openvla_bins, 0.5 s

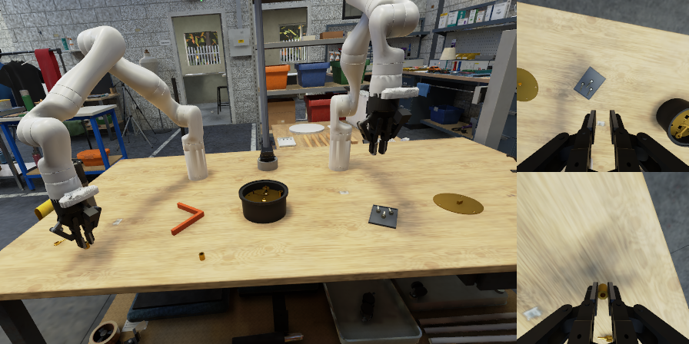R -493 189 753, 6 92 40, -46 38 -80, 13. L 338 -75 749, 6 92 39, -98 13 -13, 20. Camera 501, -7 -92 -40

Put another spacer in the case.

195 88 132 122 74 104 1 128 128 128 128 128 128 59
